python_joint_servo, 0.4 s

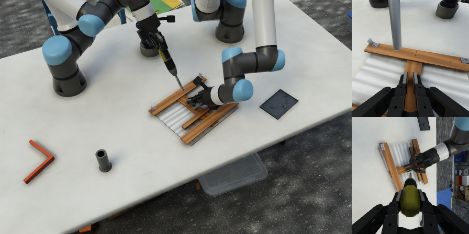R joints 42 -18 133 145 98 -52, 316 -57 250, 47 24 -85, 88 -4 47, 32. L joints 19 31 101 95 56 37, 421 17 48, -65 -37 -67, -50 87 0, 11. Camera 1210 -422 1073, -56 26 -78, 43 90 -1
right.servo_j([0.729, -0.311, 2.315, 2.534, 1.711, -0.902])
right.gripper.move(0.032)
left.servo_j([0.324, 0.538, 1.762, 1.657, 0.984, 0.644])
left.gripper.move(0.011)

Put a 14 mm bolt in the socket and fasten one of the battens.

right.servo_j([0.725, -0.211, 2.143, 2.253, 1.670, -0.886])
right.gripper.move(0.022)
left.servo_j([0.324, 0.539, 1.768, 1.670, 0.985, 0.647])
